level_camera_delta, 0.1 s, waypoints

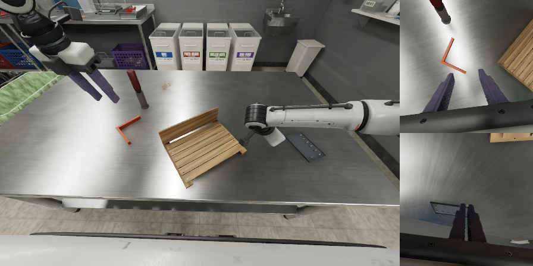R 328 460 342, 64 73 24, -34 -1 94, 6. L -316 272 377, 5 98 20, 98 -1 -20, 56. Base. Head 2 51. Camera 527, 0 78 63, 100 0 0

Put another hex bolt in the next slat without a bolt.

R404492476490504528494 L500500500500500500500 B500500500 E500500
